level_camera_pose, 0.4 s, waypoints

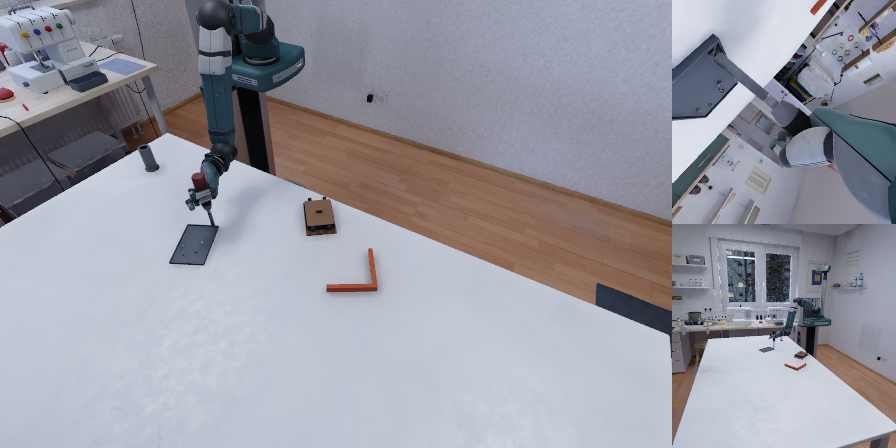R -398 639 707, -71 1 -71, 71 -8 -70, 0, tips 35 64 103, 20 39 66, 5 39 65. Base. Camera 780, 1 71 70, 100 -2 0
R401660427429501429571492430000t500500500i500500500m500500500 B500500500

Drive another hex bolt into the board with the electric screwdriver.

R402658426430502428571491430000t499501499i501509492m500509494
